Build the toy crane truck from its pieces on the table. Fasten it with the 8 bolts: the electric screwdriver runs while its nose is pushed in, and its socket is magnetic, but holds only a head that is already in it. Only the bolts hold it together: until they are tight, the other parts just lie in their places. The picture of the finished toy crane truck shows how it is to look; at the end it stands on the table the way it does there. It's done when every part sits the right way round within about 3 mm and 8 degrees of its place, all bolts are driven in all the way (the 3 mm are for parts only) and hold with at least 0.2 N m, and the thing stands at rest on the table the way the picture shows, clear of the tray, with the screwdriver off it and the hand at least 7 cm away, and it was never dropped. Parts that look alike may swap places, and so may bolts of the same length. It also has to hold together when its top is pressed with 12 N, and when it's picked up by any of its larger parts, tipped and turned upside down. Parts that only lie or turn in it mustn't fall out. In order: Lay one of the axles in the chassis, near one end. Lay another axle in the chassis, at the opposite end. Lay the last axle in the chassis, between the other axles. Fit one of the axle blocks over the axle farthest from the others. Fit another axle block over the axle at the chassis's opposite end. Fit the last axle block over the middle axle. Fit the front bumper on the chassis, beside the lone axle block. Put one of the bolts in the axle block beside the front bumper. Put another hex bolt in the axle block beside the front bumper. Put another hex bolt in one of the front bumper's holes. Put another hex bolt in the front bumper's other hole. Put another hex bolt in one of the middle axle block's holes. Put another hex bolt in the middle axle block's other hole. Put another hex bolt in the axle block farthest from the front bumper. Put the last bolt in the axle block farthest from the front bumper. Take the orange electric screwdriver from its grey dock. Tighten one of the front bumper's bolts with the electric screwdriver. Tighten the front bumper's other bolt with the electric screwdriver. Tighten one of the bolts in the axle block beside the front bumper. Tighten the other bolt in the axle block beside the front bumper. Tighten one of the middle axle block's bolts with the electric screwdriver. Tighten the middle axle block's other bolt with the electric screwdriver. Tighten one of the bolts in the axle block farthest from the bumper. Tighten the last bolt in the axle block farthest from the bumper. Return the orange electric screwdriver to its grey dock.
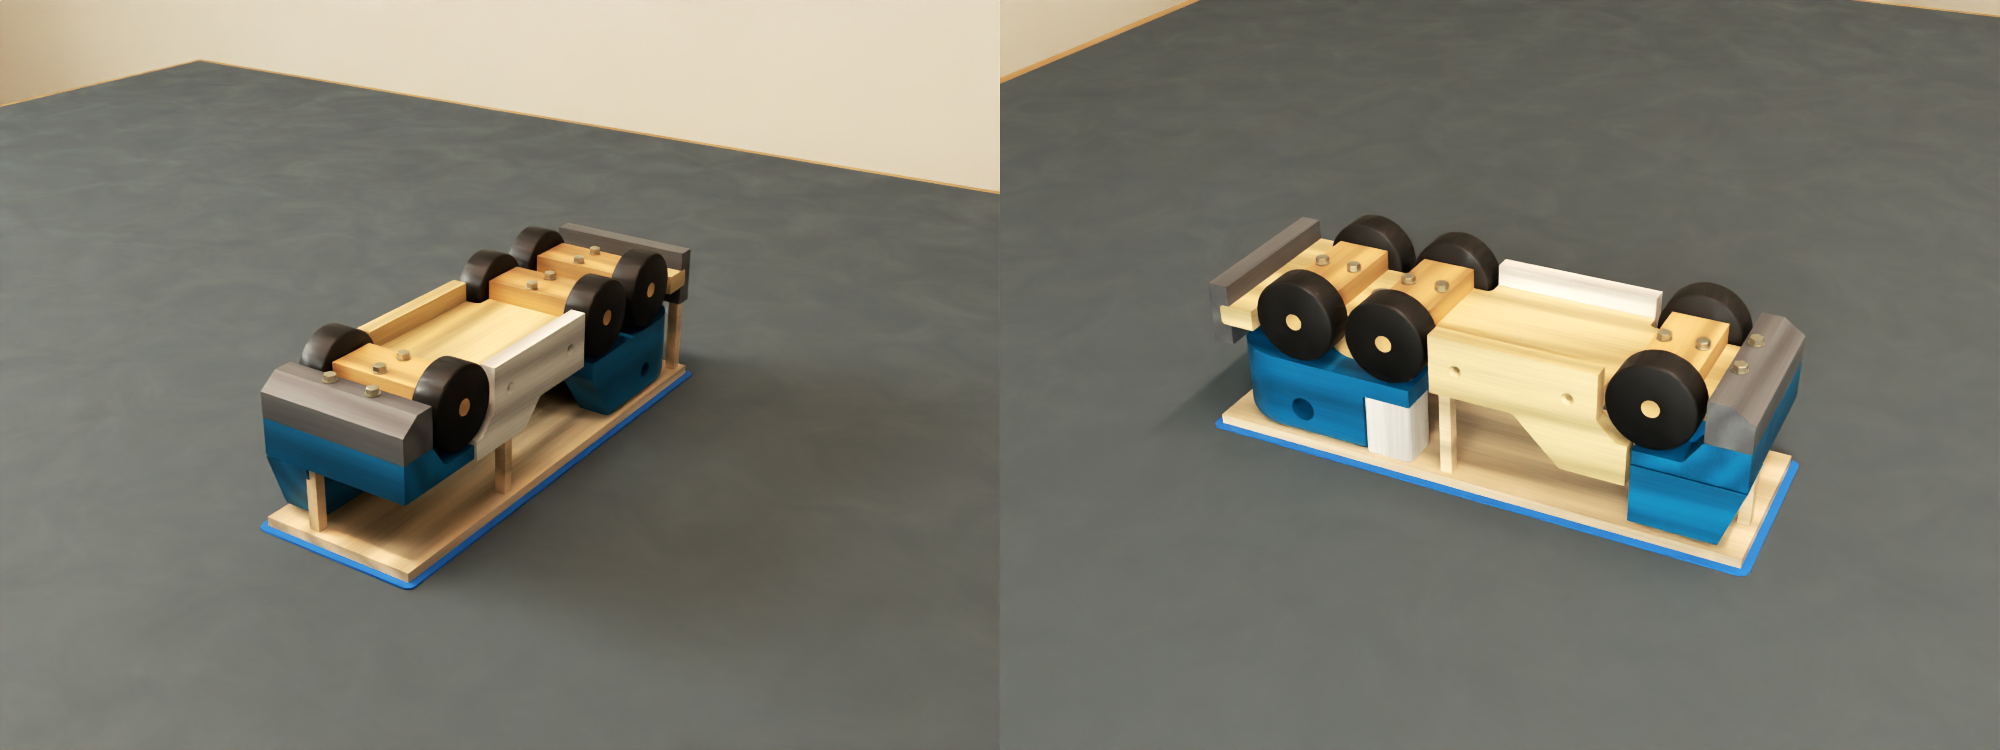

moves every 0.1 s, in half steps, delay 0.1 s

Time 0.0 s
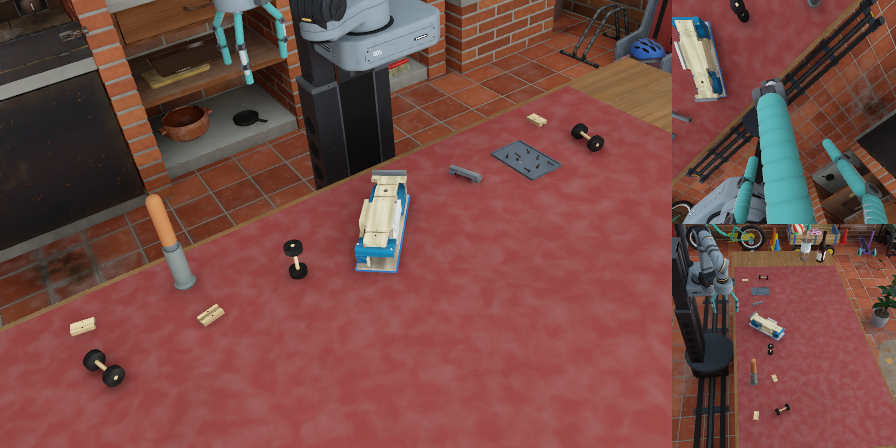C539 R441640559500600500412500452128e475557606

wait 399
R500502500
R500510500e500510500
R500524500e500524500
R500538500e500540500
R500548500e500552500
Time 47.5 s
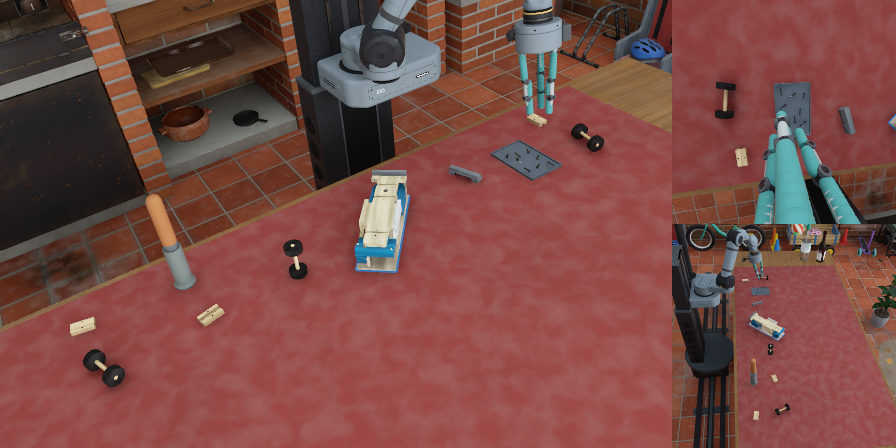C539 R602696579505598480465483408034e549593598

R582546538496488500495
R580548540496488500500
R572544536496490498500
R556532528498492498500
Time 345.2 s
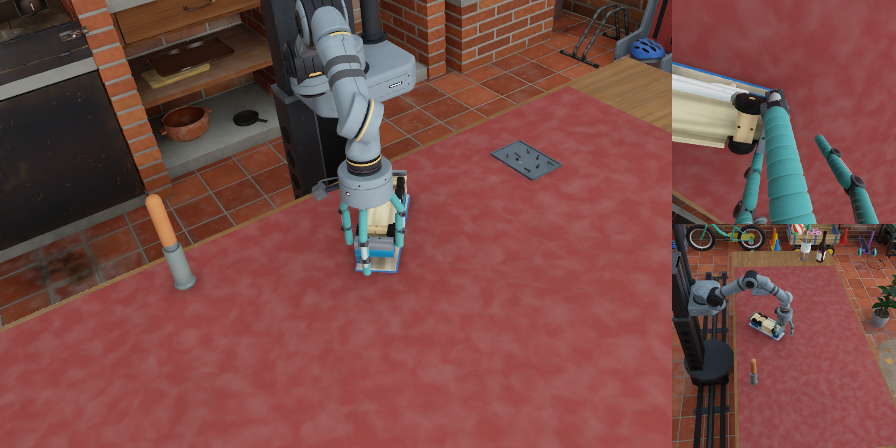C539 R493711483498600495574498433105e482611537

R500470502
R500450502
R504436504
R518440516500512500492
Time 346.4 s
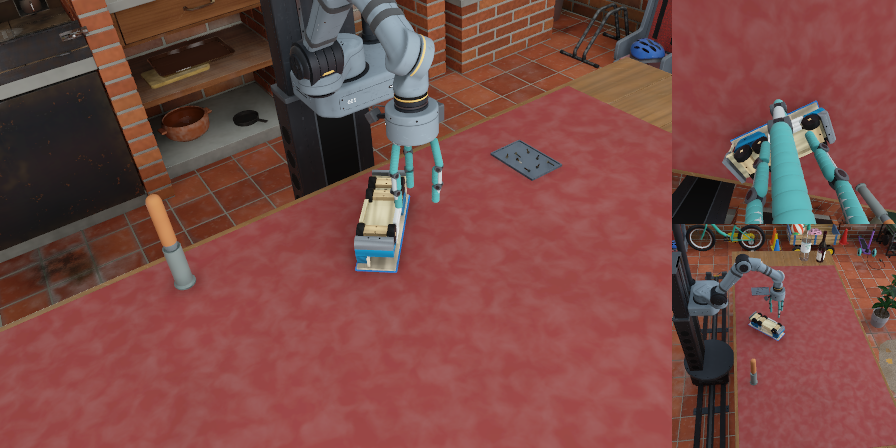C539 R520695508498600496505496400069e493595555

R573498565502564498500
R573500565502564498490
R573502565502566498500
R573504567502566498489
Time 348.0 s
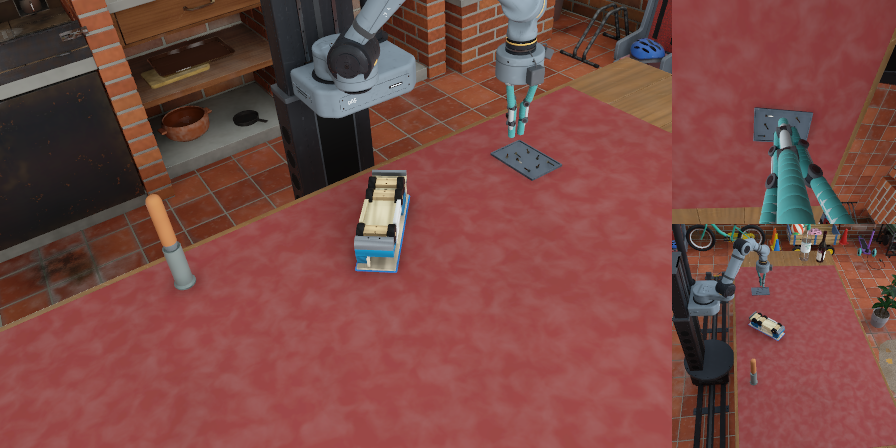C539 R583700564499600500402499521012e534596578

R506514508
hold
hold
hold
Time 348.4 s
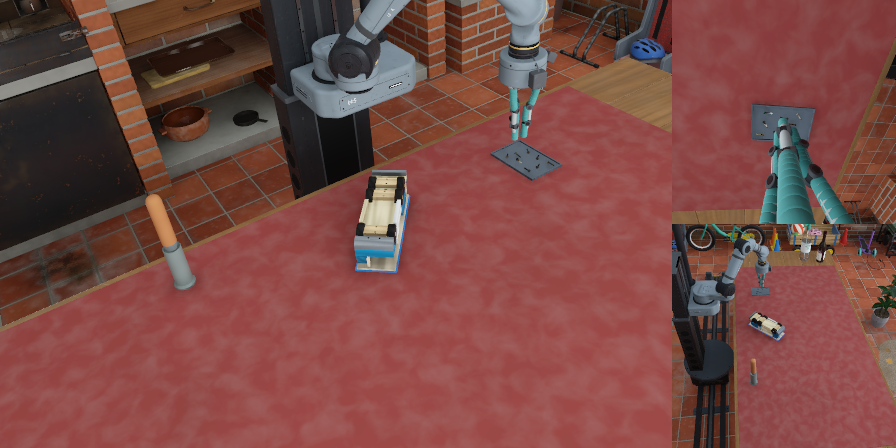C539 R585703565500600500402500521012e537598579

hold
hold
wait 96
R506504502500482500500
R514512502500454500500
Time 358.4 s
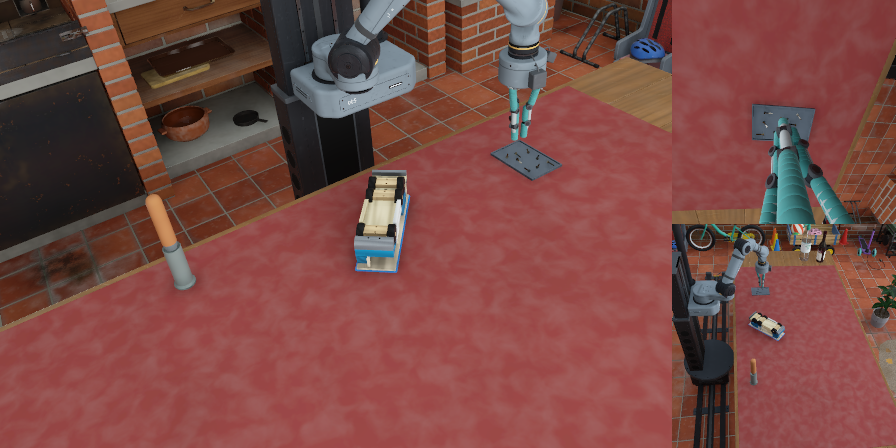C539 R585703565500600500402500519012e537598579

R520518504500434500500
R522520504500426500500
R522520506500424500500
R522520506500422500500
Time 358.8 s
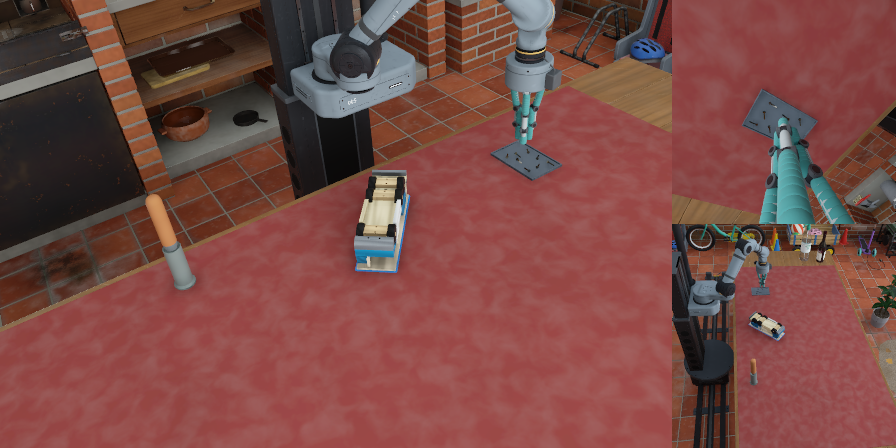C539 R589707566500600500405500470012e541600579

R522520506500422498500
R522520504500424498500
R522520504500424500500
R522522504500424500500
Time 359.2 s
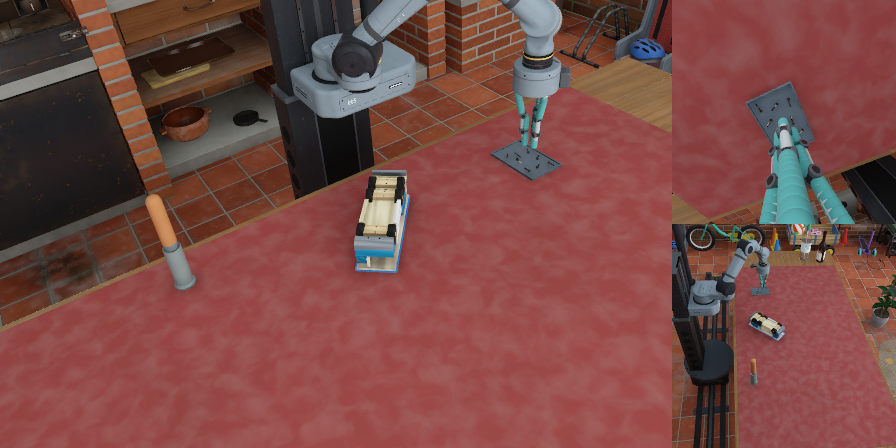C539 R594712567500600500438500422012e546604579

R522522504500424500500
R522520504500422498500
R522520504500422498500
R522520504500424500500
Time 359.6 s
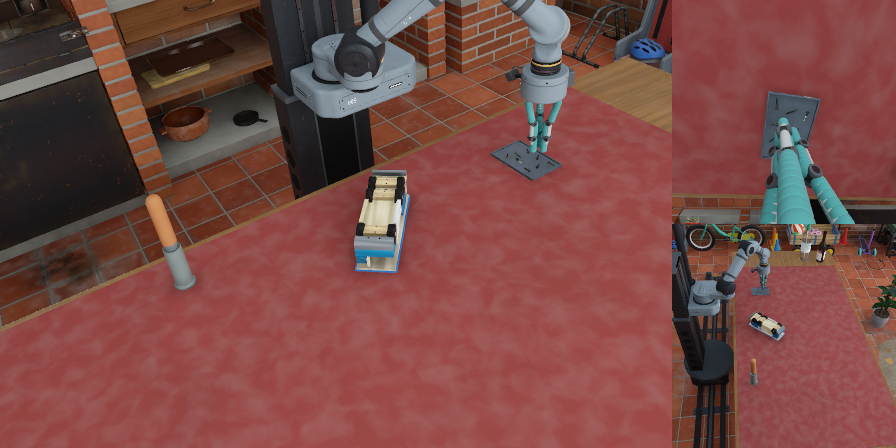C539 R599716568500600500492500400012e551608579

R522520504500428500500
R520518504500432498500e512522500
R512512502500452498500
R504504500500480500500
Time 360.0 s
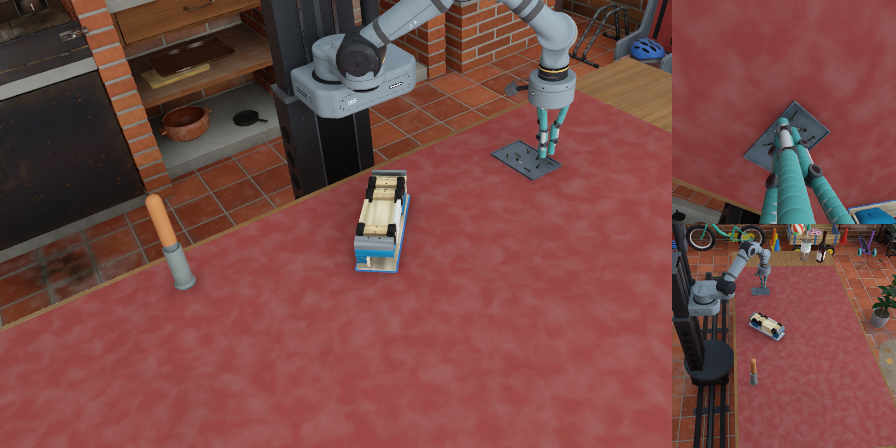C539 R603721569500600500543500410012e555613579

hold
hold
hold
hold
hold
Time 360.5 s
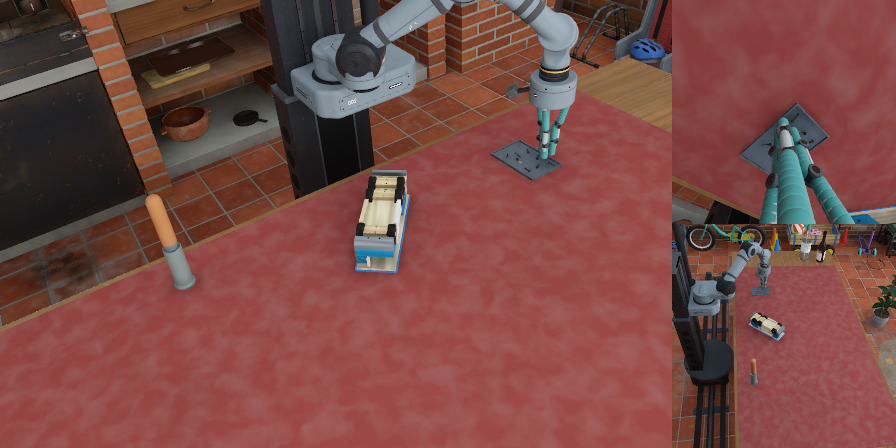C539 R604721569500600500547500412012e556614579

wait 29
R496502502
R486506504500504500500
R480508504500508500500
R480508504500508500500
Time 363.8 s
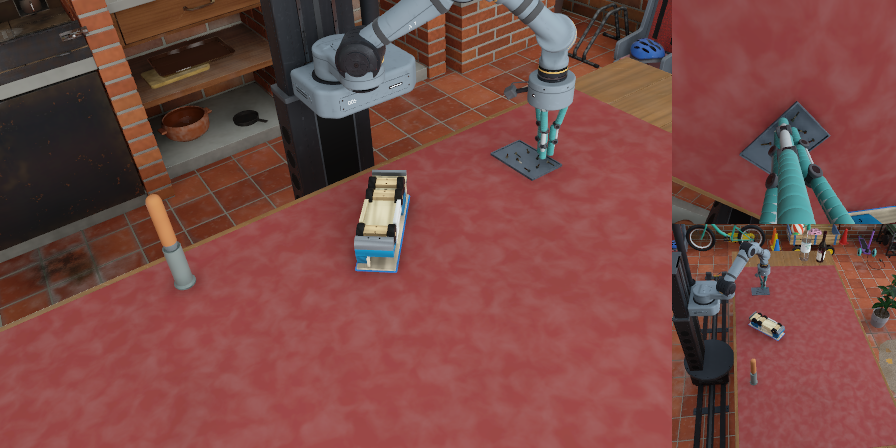C539 R602721569500600500546500411012e555613579

R486508502500506500500
R492508502
R498508500
R500512500
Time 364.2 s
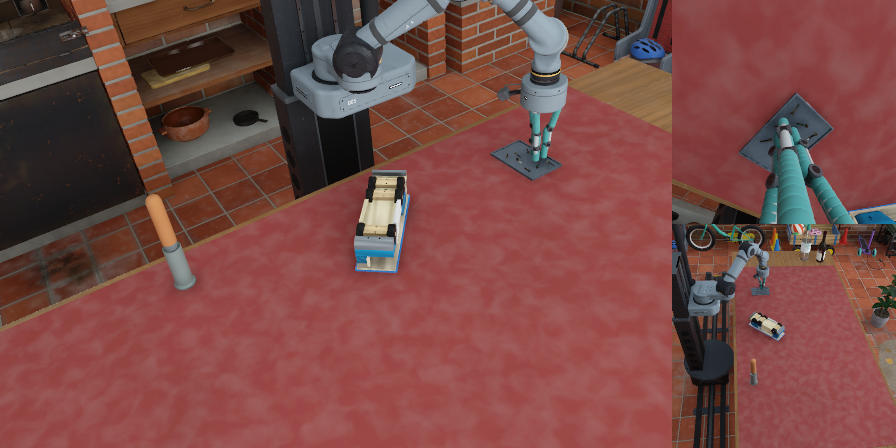C539 R599723570500600500542500409012e554613579

R500512500
R500508500
hold
R500506500500500500494
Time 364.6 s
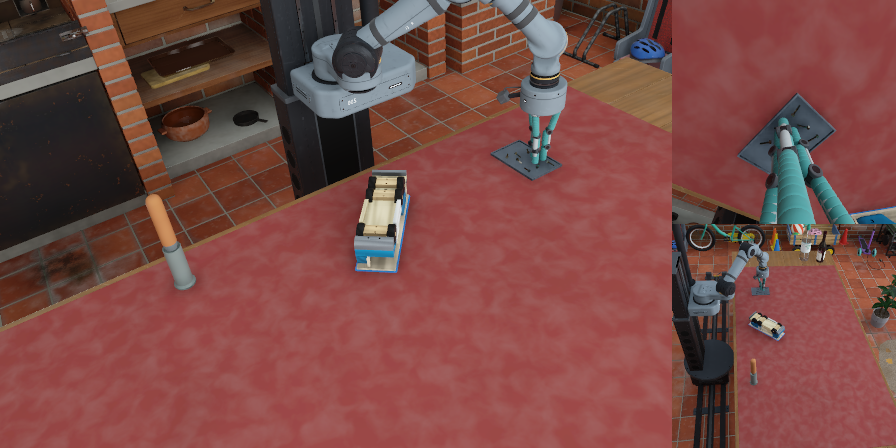C539 R599725570500600500542500409012e554614579

R500506500500500500494
R500506500500500500489
R502504498
hold
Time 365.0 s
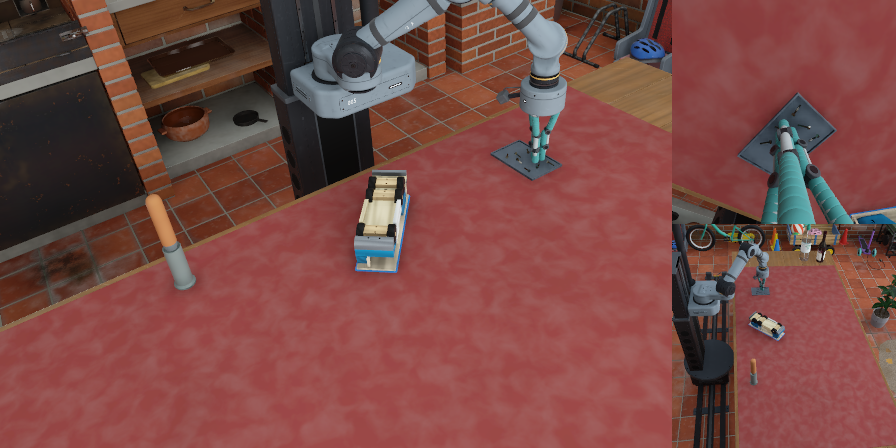C539 R599725570500600500542500409006e554614579

hold
hold
hold
hold
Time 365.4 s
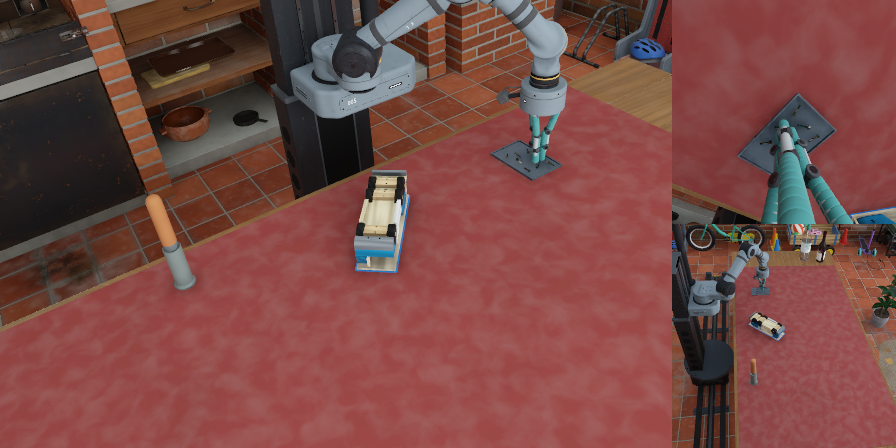C539 R599725570500600500542500409005e554614579

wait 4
R502500500500504500500
R500490500500514500500
R500482502500528500500
R500488504500550500500
R502500504500558500500
